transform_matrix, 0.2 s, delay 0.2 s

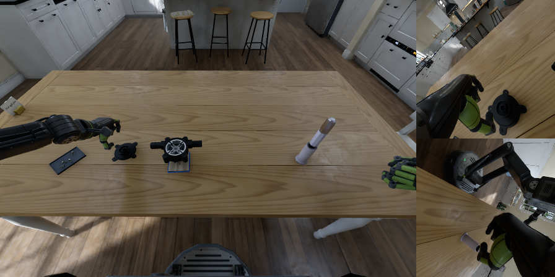R 360 -533 150, 72 44 -54, -65 70 -30, 10, tips 18 29 106, 18 65 108, 6 43 74, -10 41 66, -21 39 59. L 531 369 80, 10 0 -100, -99 7 -10, 33, tips 16 -14 109, 16 -80 110, 6 -44 74, -10 -40 66, -22 -39 60. Base. Head 0 50. Camera 98 -1 596, 64 0 -77, 0 -100 0
right matrix: -0.242 -0.650 0.720 0.360 -0.569 0.696 0.437 -0.533 -0.786 -0.304 -0.539 0.150; gripper: 0.010; thumb: 0.018 0.029 0.106; index: 0.018 0.065 0.108; middle: 0.006 0.043 0.074; ring: -0.010 0.041 0.066; little: -0.021 0.039 0.059
left matrix: -0.075 -0.992 0.099 0.531 -0.997 0.075 -0.004 0.369 -0.003 -0.099 -0.995 0.080; gripper: 0.033; thumb: 0.016 -0.014 0.109; index: 0.016 -0.080 0.110; middle: 0.006 -0.044 0.074; ring: -0.010 -0.040 0.066; little: -0.022 -0.039 0.060
base: 0.000 0.000 0.000
head: 0.000 0.871

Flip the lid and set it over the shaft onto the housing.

right matrix: -0.244 -0.653 0.717 0.360 -0.568 0.696 0.440 -0.532 -0.786 -0.300 -0.540 0.148; little: -0.021 0.040 0.059
left matrix: -0.073 -0.997 -0.001 0.527 -0.997 0.073 0.001 0.369 -0.001 0.001 -1.000 0.050; middle: 0.006 -0.044 0.075; ring: -0.010 -0.040 0.067; little: -0.021 -0.039 0.060
